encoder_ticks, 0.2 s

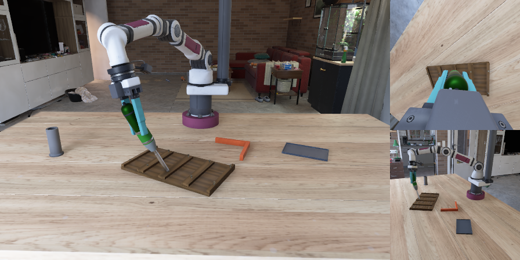R joints 22 61 38 -16 98 -12, 537 -158 157, 9 22 -97, -66 -71 -22, 35. Camera 1231 17 410, -94 -3 -34, -3 100 0
2303,2747,2476,1868,3164,1910,35

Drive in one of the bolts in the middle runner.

2300,2736,2480,1862,3160,1915,26
